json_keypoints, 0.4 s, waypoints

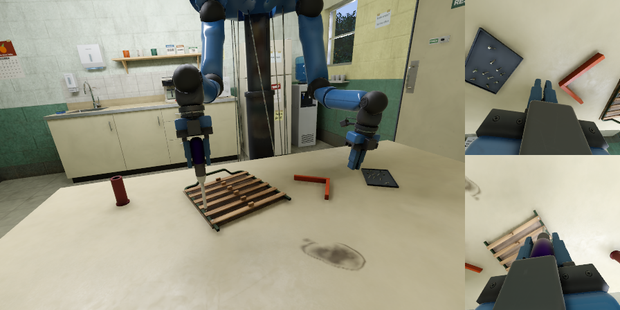R 654 -249 197, 19 4 -98, 18 -98 0, 40. L 482 271 78, -8 -14 -99, 20 -97 12, 9. Base. Camera 1224 -130 412, -94 -4 -33, -2 100 -8
{"right": {"points": [630.8, -253.9, 314.7, 648.5, -219.9, 197.1, 659.3, -278.6, 197.0]}, "left": {"points": [490.7, 288.2, 196.1, 484.5, 257.6, 79.3, 478.7, 285.4, 75.8]}, "base": [0.0, 0.0, 0.000]}

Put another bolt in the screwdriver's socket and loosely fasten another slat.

{"right": {"points": [631.0, -253.8, 315.5, 649.4, -224.6, 197.9, 658.5, -273.8, 197.7]}, "left": {"points": [486.0, 325.0, 181.1, 477.5, 302.5, 62.7, 484.5, 330.2, 60.4]}, "base": [0.0, -0.1, 0.000]}
